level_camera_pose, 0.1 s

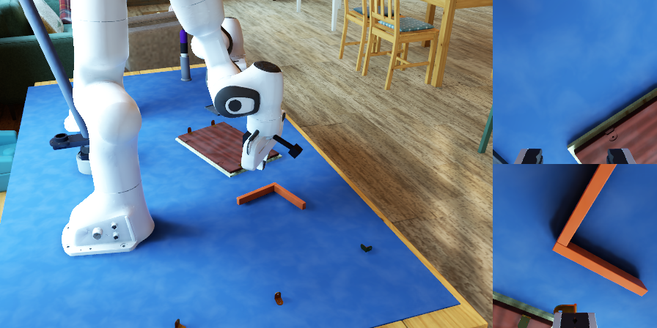R 29 669 1204, -5 100 7, -41 4 -91, 0. L -36 672 1677, 13 97 -23, 14 -24 -96, 50. Camera 758, -1 49 87, 100 2 0
R507667551495600507459504409000 L491668669513597477514476404050

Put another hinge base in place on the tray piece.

R498667561493599509447504415000 L495666683513594470503469405050
